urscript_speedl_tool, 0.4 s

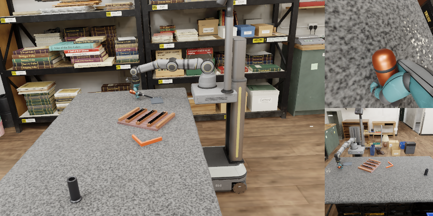R -244 719 2120, 22 80 -55, -23 59 77, 0, tips 13 32 102, 17 39 104, 3 35 101. Base. Camera 743, -2 36 93, 100 6 0

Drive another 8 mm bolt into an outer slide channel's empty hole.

speedl(in_tool([-0.016, -0.004, 0.003, 0.00, 0.00, 0.00]), a=5)
rq_move(255)
set_thumb([0.000, 0.000, 0.000])
set_index([0.000, 0.000, 0.000])
set_middle([0.000, 0.000, 0.000])
set_base([0.000, 0.000, 0.000])
